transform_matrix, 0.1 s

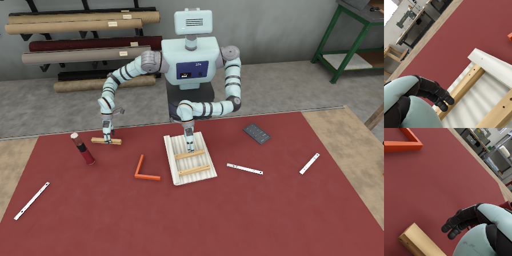R 369 -507 44, 0 0 -100, 97 -24 0, 45, tips 13 10 104, 20 68 105, 6 68 105. L 535 -81 98, 1 4 -100, -100 -10 -1, 44, tips 13 -11 104, 20 -67 105, 5 -68 105. Base. Camera 1180 -180 981, -65 11 -75, 16 99 1
right matrix: 0.240 0.971 0.001 0.369 0.971 -0.240 -0.004 -0.507 -0.003 0.002 -1.000 0.044; gripper: 0.045; thumb: 0.013 0.010 0.104; index: 0.020 0.068 0.105; middle: 0.006 0.068 0.105
left matrix: 0.096 -0.995 0.006 0.535 -0.994 -0.095 0.044 -0.081 -0.043 -0.011 -0.999 0.098; gripper: 0.044; thumb: 0.013 -0.011 0.104; index: 0.020 -0.067 0.105; middle: 0.005 -0.068 0.105
base: 0.000 0.000 0.000

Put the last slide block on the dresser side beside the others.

right matrix: 0.234 0.972 0.001 0.369 0.972 -0.234 -0.003 -0.506 -0.002 0.001 -1.000 0.030; index: 0.020 0.067 0.105; middle: 0.006 0.067 0.105
left matrix: 0.096 -0.995 0.007 0.535 -0.994 -0.095 0.044 -0.081 -0.043 -0.011 -0.999 0.098
